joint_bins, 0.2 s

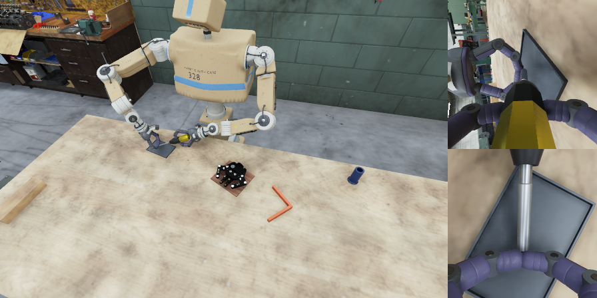R joints 76 48 -98 100 -61 3 124, 341 -241 20, -9 33 -94, 97 26 0, 0, tips 0 -6 130, 0 5 130. L joints 44 17 -97 96 4 -13 45, 312 -133 65, 24 -91 -34, -9 33 -94, 28, tips 0 24 129, 0 -21 130. Torso joints 485. Base. Camera 1049 408 916, -64 -23 -73, -29 96 -5

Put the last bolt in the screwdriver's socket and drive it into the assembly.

127 129 128 127 129 128 126 0 128 128 128 128 128 128 128 128 128 128 128 128 128 26 128 128 128 128 128 128 128 128 128 128
